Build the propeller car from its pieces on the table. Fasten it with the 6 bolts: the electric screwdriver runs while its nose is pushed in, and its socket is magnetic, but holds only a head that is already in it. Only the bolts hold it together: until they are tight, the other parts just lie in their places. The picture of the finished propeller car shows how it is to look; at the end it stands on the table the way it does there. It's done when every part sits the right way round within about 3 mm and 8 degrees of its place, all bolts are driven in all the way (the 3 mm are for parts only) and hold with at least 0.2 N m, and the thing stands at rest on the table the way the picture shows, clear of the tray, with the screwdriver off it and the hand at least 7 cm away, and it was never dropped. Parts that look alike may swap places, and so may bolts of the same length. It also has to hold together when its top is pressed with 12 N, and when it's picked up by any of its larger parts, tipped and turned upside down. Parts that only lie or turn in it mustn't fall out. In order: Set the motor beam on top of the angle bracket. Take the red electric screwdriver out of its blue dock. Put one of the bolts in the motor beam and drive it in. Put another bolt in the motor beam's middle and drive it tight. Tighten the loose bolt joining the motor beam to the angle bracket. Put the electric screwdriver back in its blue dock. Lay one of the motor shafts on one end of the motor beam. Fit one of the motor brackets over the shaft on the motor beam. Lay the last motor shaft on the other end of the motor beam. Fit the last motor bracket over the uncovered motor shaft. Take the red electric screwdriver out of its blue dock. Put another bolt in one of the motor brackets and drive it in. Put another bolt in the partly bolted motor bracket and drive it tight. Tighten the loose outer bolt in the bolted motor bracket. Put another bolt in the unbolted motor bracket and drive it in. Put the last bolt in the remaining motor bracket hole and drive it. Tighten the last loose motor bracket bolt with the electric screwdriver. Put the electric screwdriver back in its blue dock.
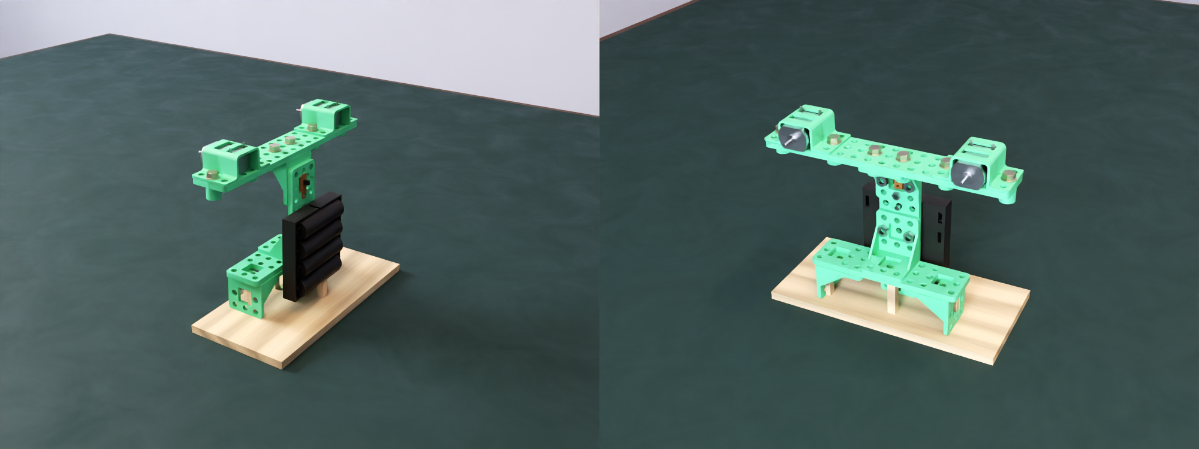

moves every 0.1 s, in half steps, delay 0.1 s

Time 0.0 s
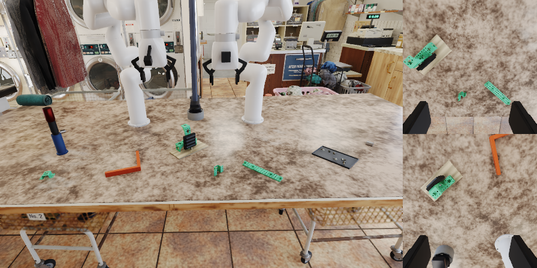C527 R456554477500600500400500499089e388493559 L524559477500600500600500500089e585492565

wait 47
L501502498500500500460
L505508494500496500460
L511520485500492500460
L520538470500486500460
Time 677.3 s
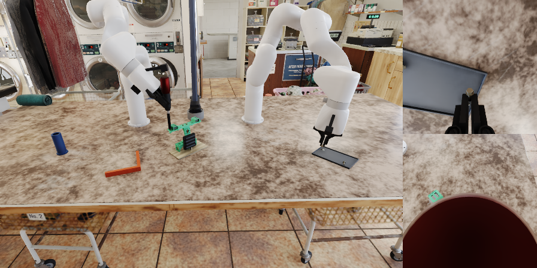C527 R465571464566575498497500400030e396492561 L623617458489599504417489555003e602498540

L390480509508534530500
L388480508506534531500
L384480508506534531500e519508498
L386480509503532532500
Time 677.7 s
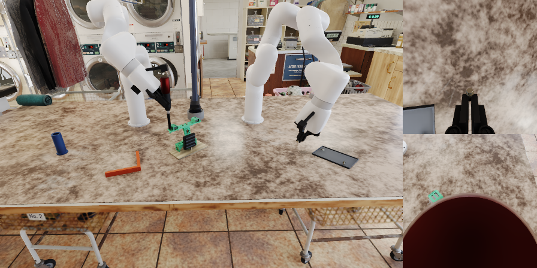C527 R465571464566575498497500400030e396492561 L597613461470594516440469574003e601498540

L388482508502532534500
L388482508500530533500
L388482510499530535500
L389480513498528534500
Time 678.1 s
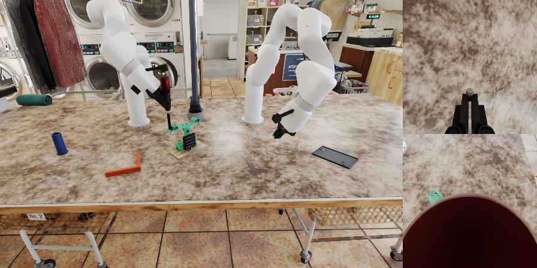C527 R465571464566575498497500400030e396492561 L573609462454585525467457584003e608502538

L389480513495528535500
L390478509493526534500e545538474
R500502500 L388480510494526537500
R499504502 L388478510491524538500
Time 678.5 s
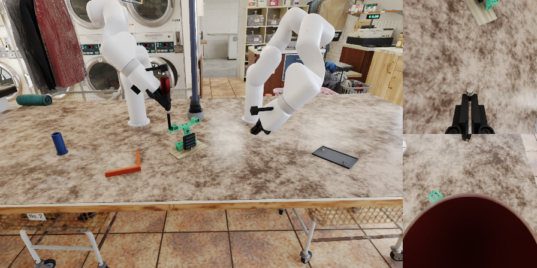C527 R465571464566575498497500400030e396492561 L552605464442575532493456589003e614507534

R499506502 L392476510491522538500
R499508502 L394478511490520537500
L389480511489520539500
L386482509489518539500
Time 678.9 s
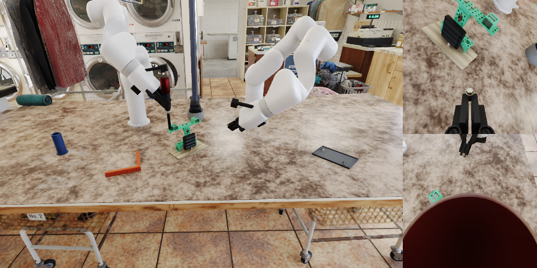C527 R465571464566575498497500400030e395492561 L526600467429557540523465591003e622520522

L387484506486516540500
L389482506486514540500
L393480508486512540500
R502506501 L402482508486510535500
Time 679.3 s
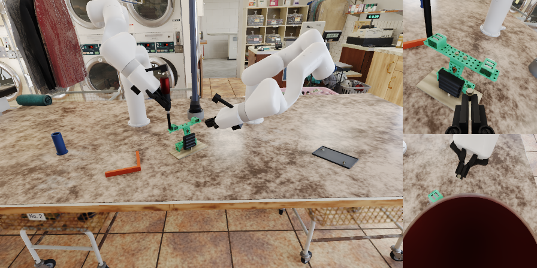C527 R465571464566575498497500400030e395492561 L502596469420539546542482589003e622535508

L413490508488508532500
R501506503 L433500507492506523500
L454510505495502515500
R501508503 L473512505498500508500
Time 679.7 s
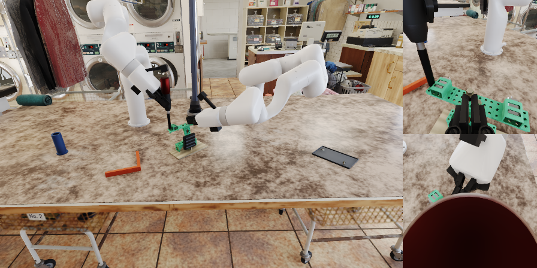C527 R465571464566575498497500400030e396492561 L485594471417526549550499586003e618547499

L488512503
L496508500
R499508502 L500508500498500499500
L503508499
